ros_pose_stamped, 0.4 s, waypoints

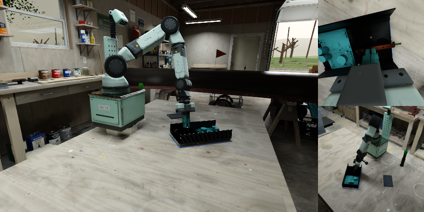R 383 69 69, 19 -23 -96, -78 -63 0, 6. Camera 613 -800 418, -40 88 -26, 91 42 1
pose: {position: {x: 0.3832, y: 0.0688, z: 0.0695}, orientation: {x: 0.893, y: -0.425, z: 0.135, w: 0.062}}
gripper: {position: 0.0060}

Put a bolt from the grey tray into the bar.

pose: {position: {x: 0.3823, y: 0.0671, z: 0.0675}, orientation: {x: 0.893, y: -0.425, z: 0.131, w: 0.061}}
gripper: {position: 0.0000}
